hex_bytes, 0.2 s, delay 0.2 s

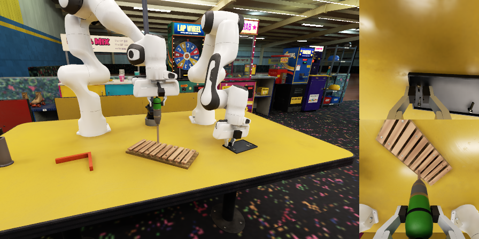R -101 175 789, -1 100 2, -95 0 -31, 36. L 250 380 806, -10 99 -6, 88 12 45, 11. Camera 401, 0 30 95, 100 -1 0

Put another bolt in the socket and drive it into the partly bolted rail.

800801800800800800FFA7FF7FF800800800800E99
